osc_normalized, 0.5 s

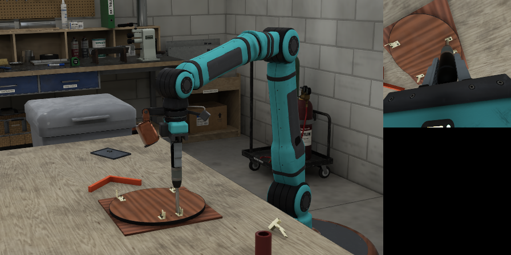R 635 283 180, 0 0 -100, 17 98 1, 31. Camera 1220 1724 644, -39 -89 -23, -91 41 -2

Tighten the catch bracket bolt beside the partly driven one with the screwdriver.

[-0.029, -0.100, 0.194, 0.248, -0.037, 0.001, 1.00]
